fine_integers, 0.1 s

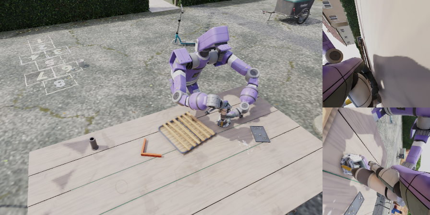R 615 -97 175, 54 57 -62, -81 56 -18, 0, tips 70 93 79, 21 44 90, 5 40 77, -13 44 51. L 563 -99 5, 54 -71 -45, 80 60 0, 0, tips 18 -41 105, 19 -54 107, 7 -44 67, -10 -42 60. Base. Camera 1320 -912 1063, -70 31 -64, 42 91 -1
61537,-9652,17485,-11283,19536,3140,0,6994,9311,7902,2121,4369,8996,504,4031,7656,-1302,4388,5104,56286,-9901,461,9357,18684,-5713,0,1768,-4112,10549,1896,-5383,10701,687,-4387,6734,-983,-4186,5981,0,0,0

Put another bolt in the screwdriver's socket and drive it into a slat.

61448,-9595,17387,-11321,19597,3147,0,6461,9543,8065,2125,4172,8376,466,4149,7034,-1269,4596,4834,56285,-9902,305,9359,18683,-5706,55,1851,-4177,10510,1901,-5311,10641,685,-4391,6750,-985,-4184,5927,0,0,0
